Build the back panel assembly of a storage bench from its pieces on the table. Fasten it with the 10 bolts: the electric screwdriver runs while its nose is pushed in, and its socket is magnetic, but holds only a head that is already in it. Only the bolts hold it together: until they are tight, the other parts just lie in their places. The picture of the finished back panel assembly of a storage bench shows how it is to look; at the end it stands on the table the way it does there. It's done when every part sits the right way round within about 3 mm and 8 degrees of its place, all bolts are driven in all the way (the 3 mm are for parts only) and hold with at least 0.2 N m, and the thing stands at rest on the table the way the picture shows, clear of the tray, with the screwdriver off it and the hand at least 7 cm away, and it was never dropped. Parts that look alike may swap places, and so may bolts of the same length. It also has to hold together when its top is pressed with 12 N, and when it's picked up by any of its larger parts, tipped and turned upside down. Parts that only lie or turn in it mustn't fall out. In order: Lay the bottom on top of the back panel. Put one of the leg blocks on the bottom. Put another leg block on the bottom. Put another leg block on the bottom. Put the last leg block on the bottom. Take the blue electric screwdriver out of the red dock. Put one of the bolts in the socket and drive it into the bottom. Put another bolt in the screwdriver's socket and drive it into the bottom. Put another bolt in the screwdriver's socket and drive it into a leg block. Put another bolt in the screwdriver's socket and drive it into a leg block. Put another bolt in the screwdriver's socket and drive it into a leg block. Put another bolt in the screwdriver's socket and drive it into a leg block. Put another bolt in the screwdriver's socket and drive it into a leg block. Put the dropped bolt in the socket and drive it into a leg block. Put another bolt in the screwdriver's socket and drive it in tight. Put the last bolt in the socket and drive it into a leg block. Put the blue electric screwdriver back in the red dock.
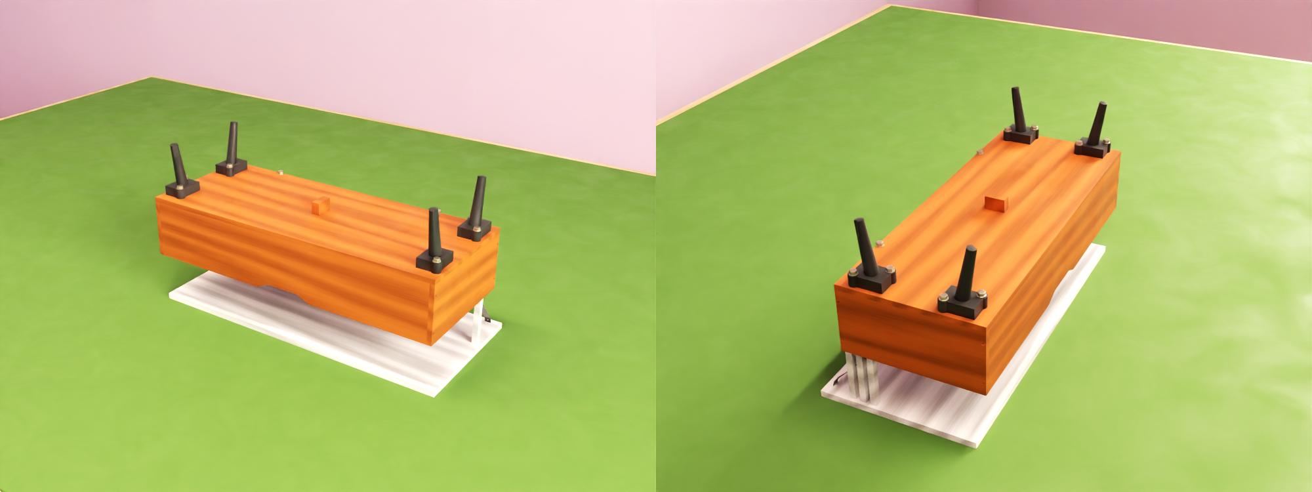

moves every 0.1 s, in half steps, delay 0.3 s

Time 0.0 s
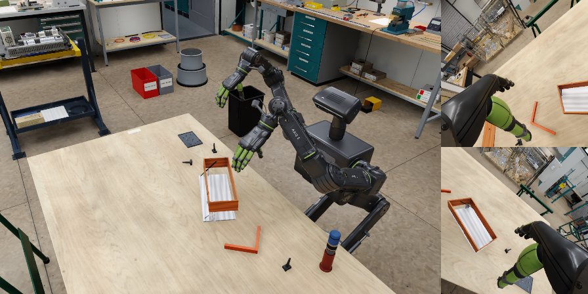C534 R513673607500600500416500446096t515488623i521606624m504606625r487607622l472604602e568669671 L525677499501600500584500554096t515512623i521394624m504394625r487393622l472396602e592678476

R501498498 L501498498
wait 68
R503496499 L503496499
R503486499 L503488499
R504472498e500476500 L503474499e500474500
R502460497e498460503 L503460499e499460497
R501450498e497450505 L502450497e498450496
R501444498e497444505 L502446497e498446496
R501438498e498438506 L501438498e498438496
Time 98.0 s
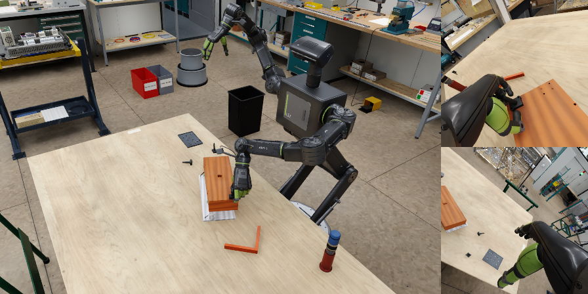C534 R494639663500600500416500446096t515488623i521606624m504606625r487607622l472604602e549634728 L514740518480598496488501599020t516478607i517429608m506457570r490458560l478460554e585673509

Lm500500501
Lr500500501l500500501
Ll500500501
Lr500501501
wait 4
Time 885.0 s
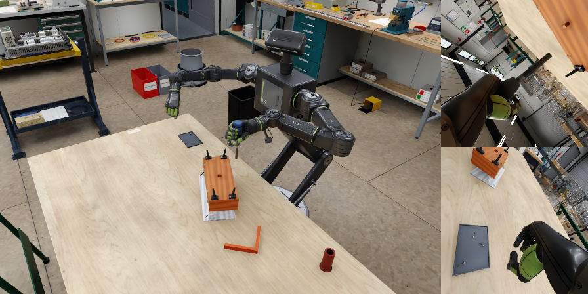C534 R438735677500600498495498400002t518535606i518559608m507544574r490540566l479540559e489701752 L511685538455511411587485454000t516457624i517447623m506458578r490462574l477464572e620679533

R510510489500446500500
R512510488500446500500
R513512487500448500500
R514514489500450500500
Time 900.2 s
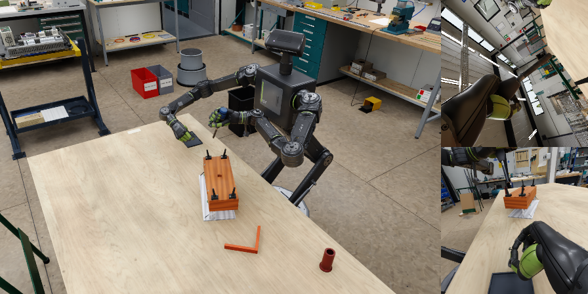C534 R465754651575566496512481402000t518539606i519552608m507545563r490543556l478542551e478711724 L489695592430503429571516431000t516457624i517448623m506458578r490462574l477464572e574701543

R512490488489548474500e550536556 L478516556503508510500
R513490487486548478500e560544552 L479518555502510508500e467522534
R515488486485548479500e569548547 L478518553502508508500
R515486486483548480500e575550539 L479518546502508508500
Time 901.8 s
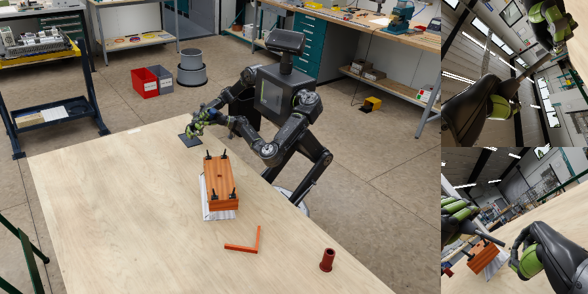C534 R472742639548517414417477449000t518539606i519552607m507545563r490543556l478542551e515734750 L473709622420493440555531423000t516457624i517448623m506458578r490462574l477464572e557716563

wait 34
R503494498
R502492496
R502490496
R503490498
R504492500
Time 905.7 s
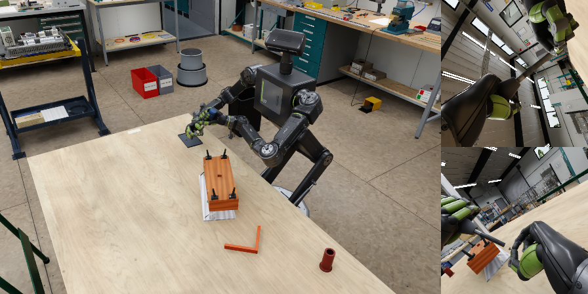C534 R472741639549517414417477449000t518539606i519551607m507545563r490543556l478542551e515734750 L473709622420493440556531423000t516457624i517448623m506458578r490462574l477464572e557716563

hold
hold
hold
hold
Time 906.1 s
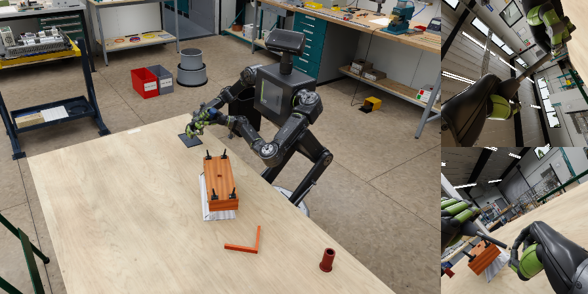C534 R472740639549517414417477449000t518539606i519551607m507545563r490543556l478542551e515733751 L473709622420493440556531423000t516457624i517448623m506458578r490462574l477464572e557716563

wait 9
Rt499504498
hold
hold
hold
hold
hold
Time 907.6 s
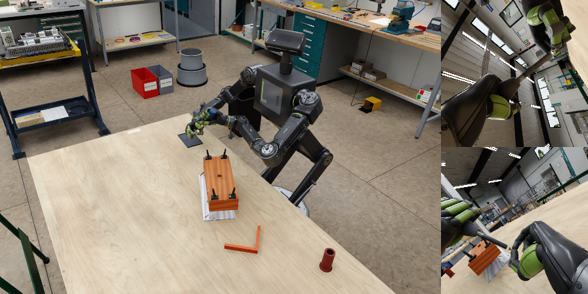C534 R472740639549517414417477449000t517539606i519552608m507545563r490543556l478542551e515733751 L473709622420493440556531423000t516457624i517448623m506458578r490462574l477464572e557716563

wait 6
Rt501503498
hold
R503496498t501507496i501493495m500500501r500499501l501499501
R505494497t502512493i503489492
Rt502513492i503488492
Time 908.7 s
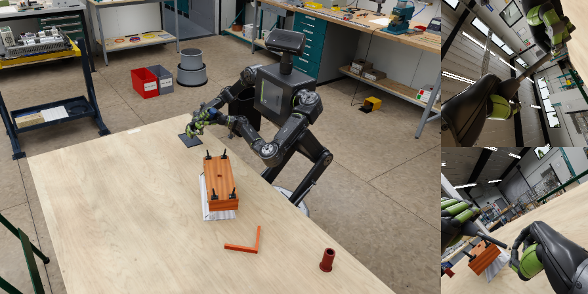C534 R472740639549517414417477449000t517539606i519552608m507545563r490543556l478542551e515733751 L473709622420493440556531423000t516457624i517448623m506458578r490462574l477464572e557716563

R503496498t502514492r500501499
R503496498m500500499l500501499
hold
R503494498i503487491
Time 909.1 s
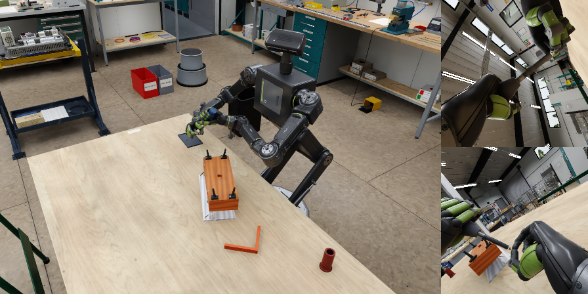C534 R472740638549517414417477449000t517539606i519551607m507545564r490542557l478541552e515733751 L473709622420493440556531423000t516457624i517448623m506458578r490462574l477464572e557716563

hold
R504494500503500501500
R506492499504502500500
R505490497509504499500
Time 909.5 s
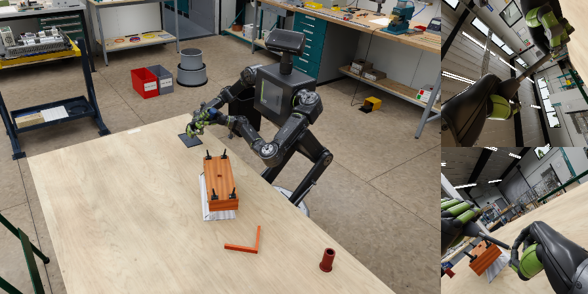C534 R472739638549517414417477449000t517540606i519552608m507545563r490543556l478542551e514733751 L473709622420493440556531423000t516457624i517448623m506458578r490462574l477464572e557716563

R507488496512504500500
R507486496510504501500
R508486498507504500500
R510484497505502501500
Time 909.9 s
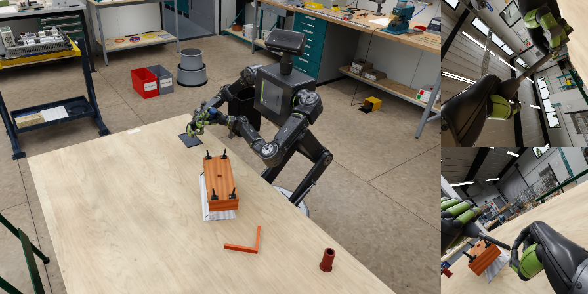C534 R473739638547520414416479449000t516540606i519552608m507545563r490543556l478542551e512730753 L474709622420494440555531423000t516457624i517448623m506458578r490462574l477464572e557716563

R509484495
R509486495500500500500
R509486495
hold
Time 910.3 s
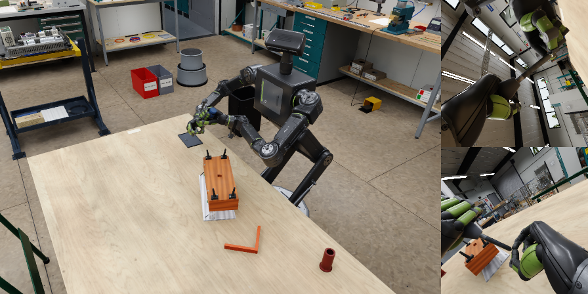C534 R473737638545527415415482450000t516540606i519552608m507545563r490543556l478542551e508723756 L474708622420494440555531423000t516457624i517448623m506458578r490462574l477464572e557716563

Rt503512492
Rt503512492
R507492496t503513492
Ri503489493
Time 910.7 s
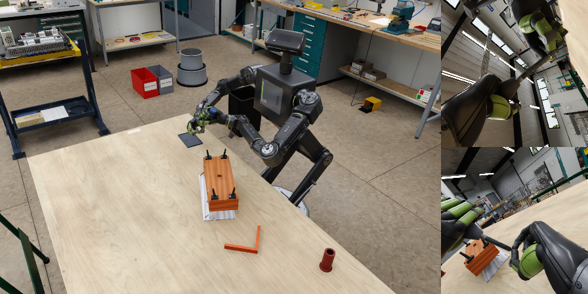C534 R473736637544526414415483451000t516540606i519551608m507545563r490543556l478542551e508722757 L474708622420494441555531423000t516457624i517448623m506458578r490462574l477464572e557716562

Rt503512493
Ri502489493
Rm500500501l500499501
Rt502511493i502490493r500499501
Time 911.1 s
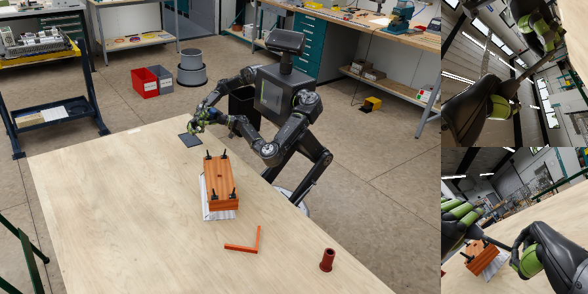C534 R473736637544526414415483451000t517541606i519550607m507545563r490543556l478542551e508722757 L474708622420494440555531423000t516457624i517448623m506458578r490462574l477464572e558716562

Rt502511494i502490494l501499501
Rt502510494i502491494 Lt502487495
R506496499t502508496i501493496l501500500
R503502501t502505497i501495497 Lt503486494
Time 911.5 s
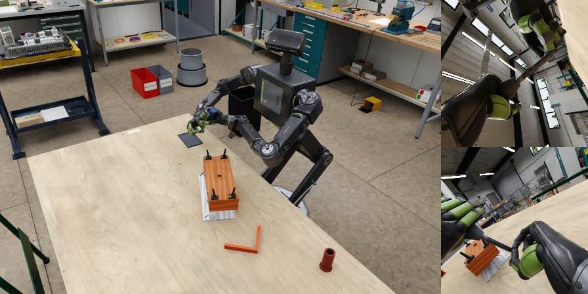C534 R473736637544526414415483451000t517542606i520550607m507545563r490543556l478541551e508722757 L474708622420494440555530422000t516457624i517448623m506458578r490462574l477464572e558716562

R500506500i501496498
R500506500t501503498i500497498
R500508500m499500501l500500501 Lt502486495
R498510501i500496498
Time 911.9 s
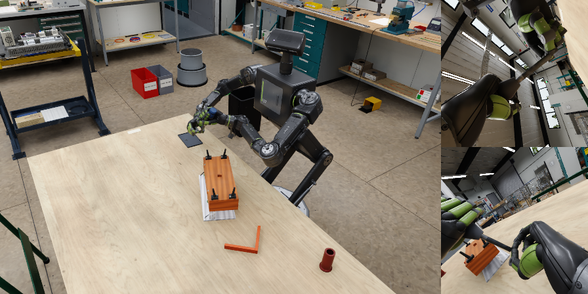C534 R473737638544526414415483450000t517542606i520550607m507545564r490542557l479541552e508723756 L474708622420494440555530422000t516457624i517448623m506458578r490462574l477464572e558716562

R496512505i500498499m500500502r500500501
R496512505t501502499r500499502l500500501
R496512505m500499502l501499502
R498510504m500499502r500499502
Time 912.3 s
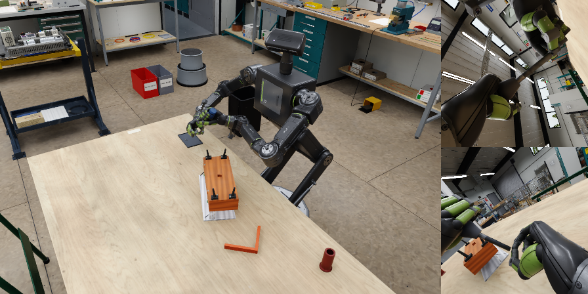C534 R472740638545526414415482450000t517541606i519550607m506545564r490542557l478541552e510726755 L473709622420493440555531423000t516457624i517448623m506458578r490462574l477464572e557716563

R498506501
R502500499m500500502l500500501
Rr500500501
Rl500500501
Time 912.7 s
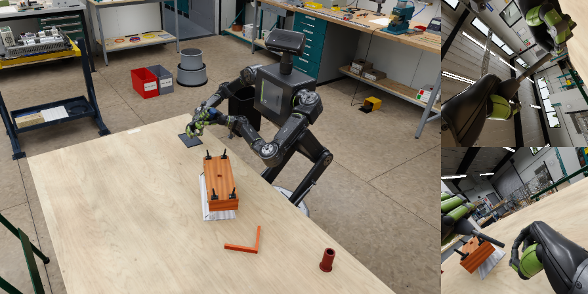C534 R471742639545526414415482450000t517541606i520550608m506544566r490541559l479540554e511727755 L473709622420493440556531423000t516457624i517448623m506458578r490462574l477464572e557716563

hold
hold
Ri500499499
hold
hold
Ri500498499
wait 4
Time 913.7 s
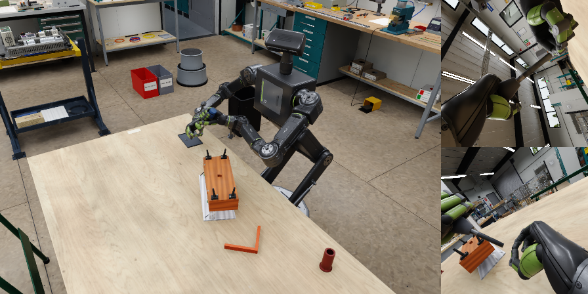C534 R471743639545526414415482450000t517541606i519550607m507544568r490541561l479540555e511727754 L473709622420493440556531423000t516457624i517448623m506458578r490462574l477464572e557716563

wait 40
R499502503i500499499
R489516509500498500500t501499499i500502499m500500502r500500502l500500501 Lt501486494
R477516516501494502500t501496500i499506500l500499503
R469484519507484503500t501494500i499508500m500500502r499501503l500499504
R471456518515478510500i499507501m500500502r500500502 Lt502486495
R480454510529482520500m500500502r500500502
R492462502540488527500m500500502
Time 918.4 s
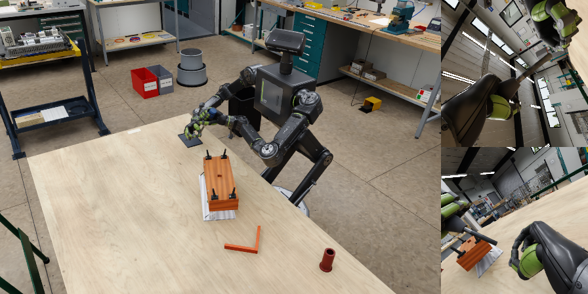C534 R468745641546526415416482449000t517540606i519553607m507544570r490541562l479540556e512729753 L474709622420493440556531423000t515457624i517448623m506458578r490462574l477464572e557716563

R497468499545490531500m500500502r500499501
R499472498544492534500m500500502r500499501
R501476497542494535500
R501480497542494535500
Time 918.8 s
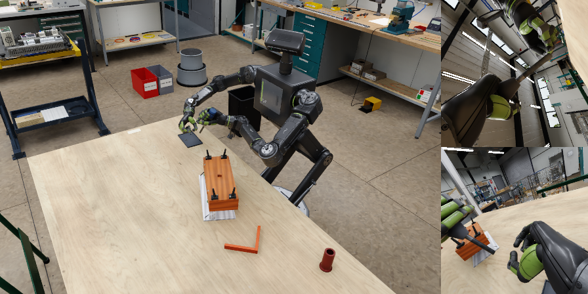C534 R463738644552549430426484434001t518535606i518559608m507544572r490541565l478539559e498713756 L473709622420493440556531423000t515457624i517448623m506458578r490462574l477464572e557716563

R502484496542496535500r500500501
R503488493542496535500
R503490493543496537500
R504494495541496536500
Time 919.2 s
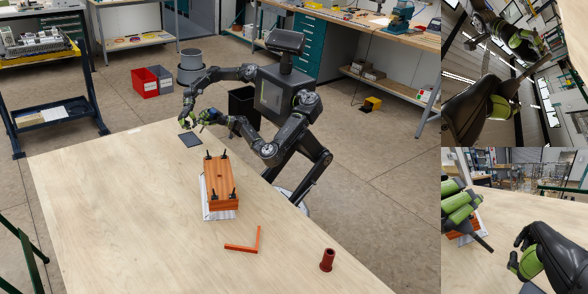C534 R462734645538580455434490426002t518535606i518560608m507543574r490540565l478539559e490700754 L473709622420493440556531423000t515457624i517448623m506458578r490462574l477464572e557716563

R504500495537496534500
R502506496530496526500
R503512498520498518500
R504514500511498510500
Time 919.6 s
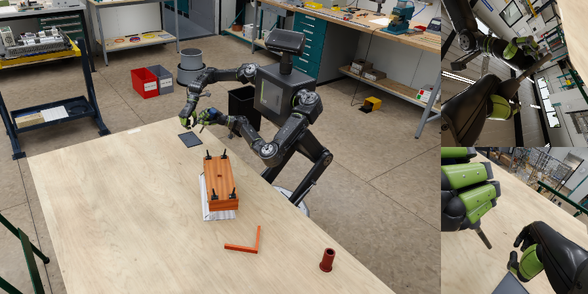C534 R461734645512598487438498422002t518535606i518560608m507543574r490540566l478539559e482701743 L473709622420493440556531423000t515457624i517448623m506458578r490462574l477464572e557716563

hold
hold
hold
hold
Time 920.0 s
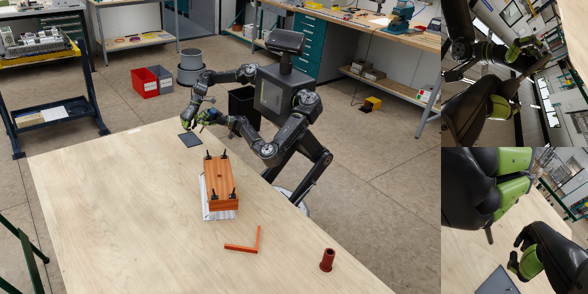C534 R461736645501600500439501421002t518535606i518560608m507543574r490540566l478539559e481702739 L473709622420493440556531423000t515457624i517448623m506458578r490462574l477464572e557716563

hold
R502498499
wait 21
Lt503486494
hold
hold
Lt502486495
hold
hold
hold
hold
hold
hold
hold
hold
hold
hold
hold
hold
R503496501
R501482502
R498462508
R488446531
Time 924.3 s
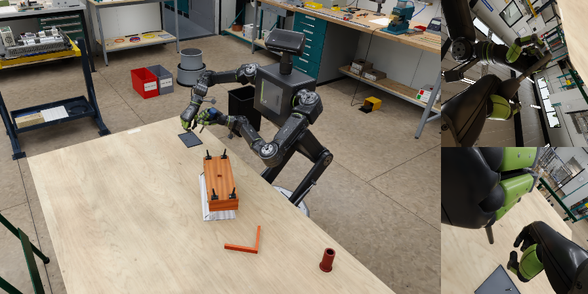C534 R461737645501600501440501420002t518535606i518560608m507543574r490540566l478539559e481702739 L473709622420493440556531423000t516457624i517448623m506458578r490462574l477464572e557716563

R478438556
R465448577
R458468589
R456496593
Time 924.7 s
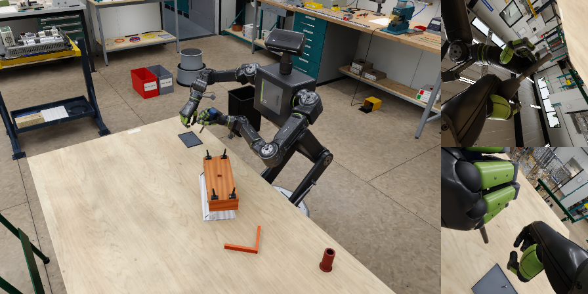C534 R459730648500600501440501420001t518535606i518560608m507544574r490540566l478539559e481699742 L473709622420493440556531423000t516457624i517448623m506458578r490462574l477464572e557716563

R457522591
R469544573
R479556550
R489552528
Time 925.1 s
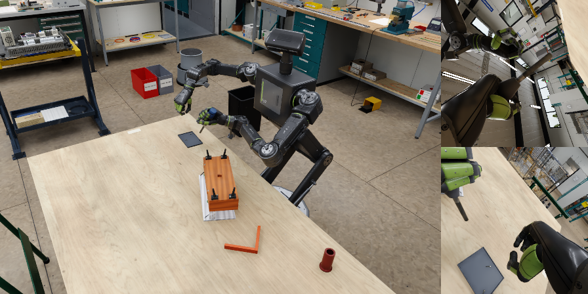C534 R449724670501600500440501420001t518535606i518560608m507544574r490540566l478539559e492686760 L473709623420493440555531423000t516457624i517448623m506458578r490462574l477464572e557716563

R495538510
R501520502
hold
R504498500
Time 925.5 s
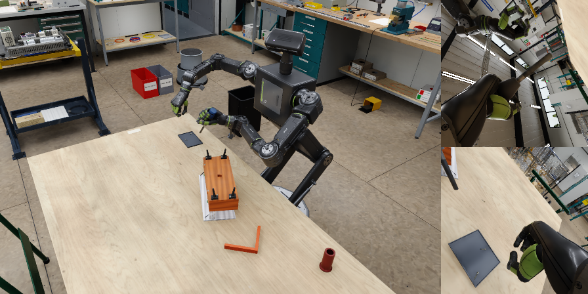C534 R444735680501600500440501420002t518535606i518560608m507544574r490540566l478539559e496684764 L473709622420493440556531423000t516457624i517448623m506458578r490462574l477464572e558716563

hold
hold
hold
hold
hold
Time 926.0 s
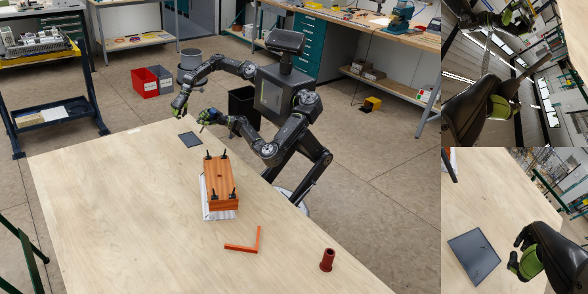C534 R444737680501600501440501420002t518535606i518560608m507544574r490540566l478539559e496684764 L473709622420493440556531423000t516457624i517448623m506458578r490462574l477464572e557716563

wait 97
Lt501486495
hold
hold
hold
hold
hold
hold
hold
Lt502485494
hold
hold
Lt502486495
hold
hold
hold
hold
hold
hold
hold
hold
hold
hold
hold
hold
hold
hold
hold
hold
hold
Lt503485494
hold
hold
hold
hold
hold
Lt502486495
hold
hold
hold
R503498501501508502500
R507500503499518503500
R511506507498530501500
R514510508498542501500
R515512510498550504500
R515512510498554504500
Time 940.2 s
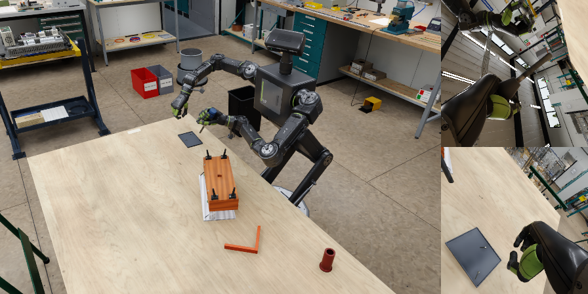C534 R445737680500600500435500424002t518535606i518560608m507544574r490540566l478539559e497684765 L473709622420493440556531423000t516457624i517448623m506458578r490462574l477464572e557716563

R517512508498554504500
R517514508500554504500
R515514510500554504500
R515516510499556503500e478532476
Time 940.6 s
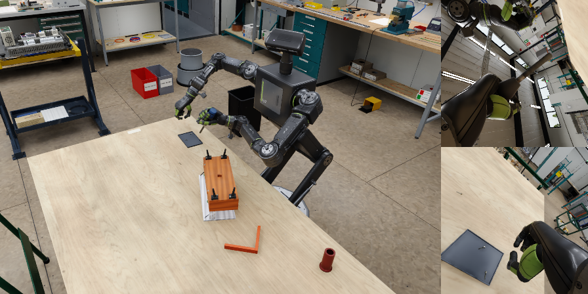C534 R447740682498600499412498453002t518535606i518560608m507544574r490540566l478539559e497683766 L474709622420493440555531423000t516457624i517448623m506458578r490462574l477464572e557716563

R517518508499556503500
R517516508500554504500
R520518509502554503500
R520518509502554503500
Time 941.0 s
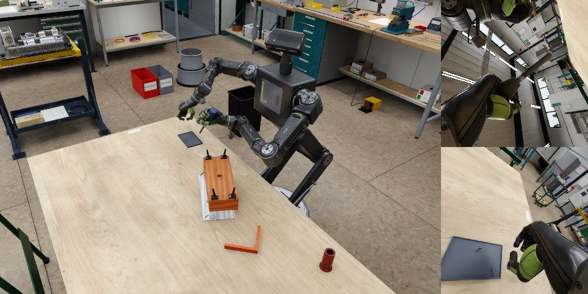C534 R450745685494600500400494498002t518535606i518560608m507544574r490540566l478539559e493692760 L473709622420493440556531423000t516457624i517448623m506458578r490462574l477464572e557716563

R518520510504554502500
R516524511504554502500e482540455
R517524508504546502500e472504461
R515520505503538501500e462466465
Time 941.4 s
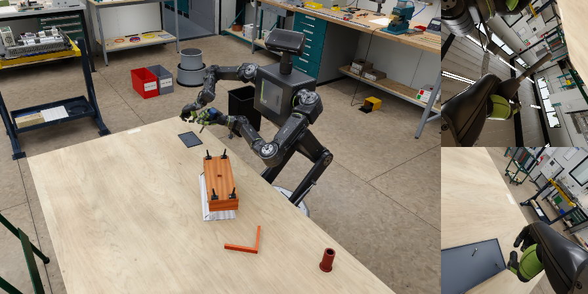C534 R453748687492600502406491534002t518535606i518560608m507544574r490540566l478539559e489700753 L473709622420493440556531423000t516457624i517448623m506458578r490462574l477464572e557716563

R510518505503530501500e466458471
R508520505501520502500
R505520501500510500500
R505510501
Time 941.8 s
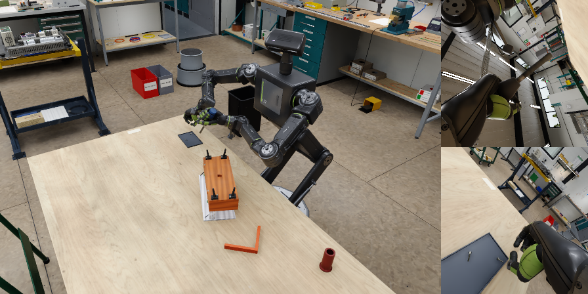C534 R457754689492599507424489564002t518535606i518560608m507544574r490540566l478539559e483702744 L473709622420493440556531423000t516457624i517448623m506458578r490462574l477464572e557716563

R503500501
hold
hold
hold
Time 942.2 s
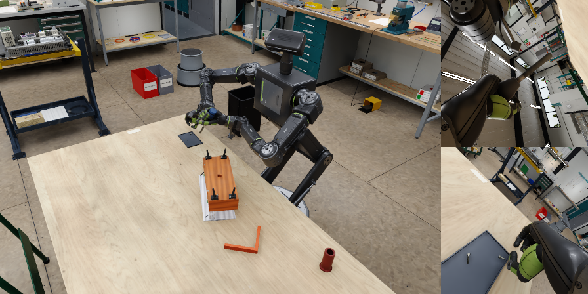C534 R457758690492599509431488571002t518535606i518560608m507544574r490540566l478539559e481700742 L473709622420493440556531423000t516457624i517448623m506458578r490462574l477464572e557716563

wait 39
R503494498499500498500
R503488498495500496500
R502490499495500496500
R503502501
R503506498499500498500
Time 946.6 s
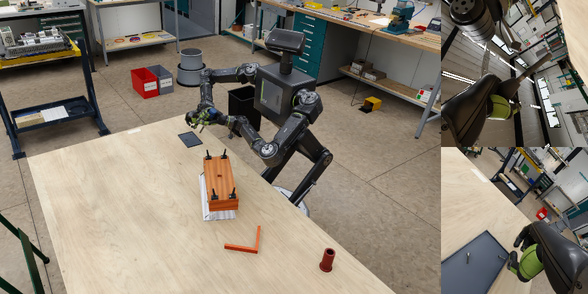C534 R457758690493599508430489571002t518535606i518560608m507544574r490540566l478539559e481700742 L473709622420493440556531423000t516457624i517448623m506458578r490462574l477464572e557716563

R503502498
hold
hold
hold
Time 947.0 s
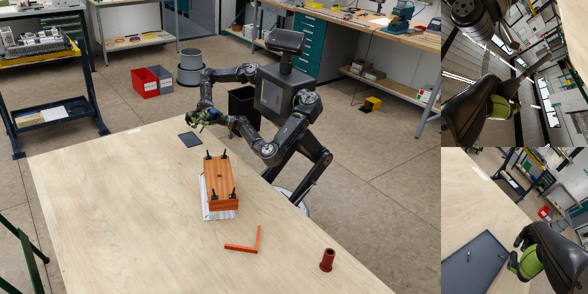C534 R458758690495600506430492571002t518535606i518560608m507544574r490540566l478539559e482700743 L473709622420493440555531423000t516457624i517448623m506458578r490462574l477464572e557716563

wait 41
R502500499
R504506495498496501500
R505512492497490499500
R506518491498484497500
R506522491498484497500e500498504
R506522491497486499500
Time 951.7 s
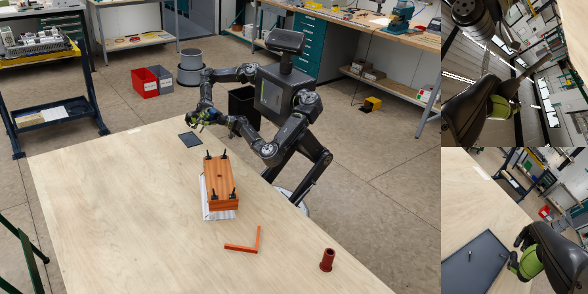C534 R458759689495600505429493570002t518535606i518560608m507544574r490540566l478539559e482700743 L473709622420493440556531423000t516457624i517448623m506458578r490462574l477464572e557716563

R504520491497488499500
R504518495
R503514498
R502506499
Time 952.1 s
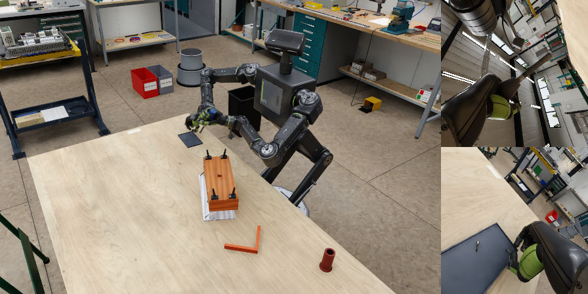C534 R459764687496600503422495562002t518535606i518560608m507544574r490540566l478539559e482700744 L473709622420493440556531423000t516457624i517448623m506458578r490462574l477464572e557716563

hold
hold
hold
hold
